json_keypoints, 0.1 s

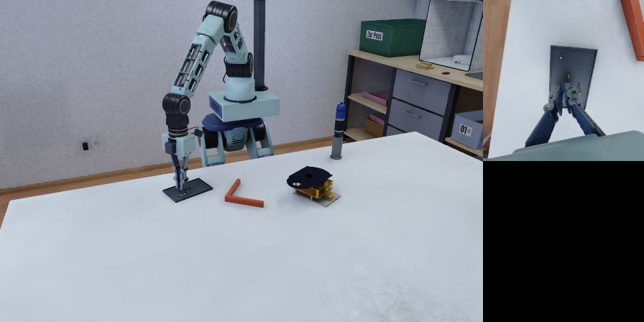R 434 -365 29, 0 -3 -100, 80 61 -1, 6. Base. Camera 1597 -561 663, -85 31 -43, 34 94 -1
{"arm": {"points": [433.5, -361.7, 148.5, 423.6, -372.8, 28.7, 444.4, -357.1, 28.4]}, "base": [0.0, 0.0, 0.000]}

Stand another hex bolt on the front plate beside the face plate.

{"arm": {"points": [443.1, -324.5, 166.6, 440.8, -345.2, 48.0, 454.2, -330.3, 46.9]}, "base": [0.0, -0.1, 0.000]}
